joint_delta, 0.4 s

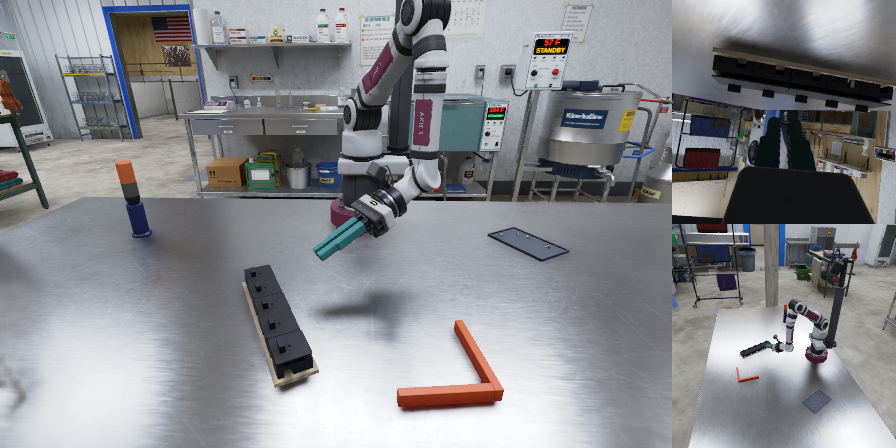R joints -25 46 132 -117 75 -26, 365 -68 851, 47 -77 -43, 83 55 -6, 6. Camera 896 -5 1137, -91 -7 -40, -7 100 -1

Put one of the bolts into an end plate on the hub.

R657610499278687567494
